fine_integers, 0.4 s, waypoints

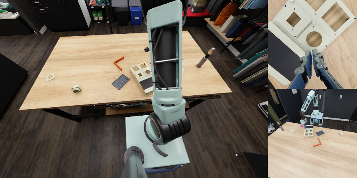R 494 -76 858, 0 4 -100, 98 -18 -1, 5. Base. Camera -13 130 1428, 50 -5 -87, -9 -100 0
49386,-7633,85762,-23904,-19966,-376,503,0,0,0

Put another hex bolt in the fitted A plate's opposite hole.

49592,-7864,84645,-24066,-20137,19,0,-2,-5,0
